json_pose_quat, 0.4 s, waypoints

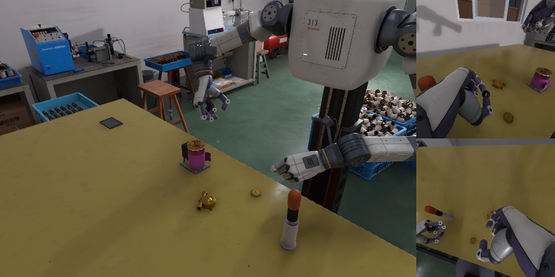R 416 -166 302, -34 62 -71, 89 -3 -45, 17, tips 17 24 107, 17 69 108, 6 44 74, -10 40 66, -21 39 59. L 373 40 164, 1 -68 -73, -95 23 -22, 5, tips 17 -33 106, 18 -62 107, 6 -45 65, -10 -42 57, -21 -41 52. Base. Camera 1023 433 712, -58 -64 -50, -73 68 -2
{"right": {"position": [0.416, -0.166, 0.302], "rotation": [0.376, -0.713, -0.588, -0.070], "gripper": 0.017, "thumb": [0.017, 0.024, 0.107], "index": [0.017, 0.069, 0.108], "middle": [0.006, 0.044, 0.074], "ring": [-0.010, 0.040, 0.066], "little": [-0.021, 0.039, 0.059]}, "left": {"position": [0.373, 0.040, 0.164], "rotation": [0.210, 0.543, -0.756, 0.299], "gripper": 0.005, "thumb": [0.017, -0.033, 0.106], "index": [0.018, -0.062, 0.107], "middle": [0.006, -0.045, 0.065], "ring": [-0.010, -0.042, 0.057], "little": [-0.021, -0.041, 0.052]}, "base": [0.000, 0.000, 0.000]}

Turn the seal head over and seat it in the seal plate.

{"right": {"position": [0.418, -0.119, 0.312], "rotation": [0.522, -0.736, -0.420, -0.096]}, "left": {"position": [0.393, 0.013, 0.231], "rotation": [0.302, 0.493, -0.693, 0.431], "gripper": 0.000, "thumb": [0.018, -0.036, 0.105], "index": [0.018, -0.059, 0.106], "ring": [-0.010, -0.041, 0.058]}}
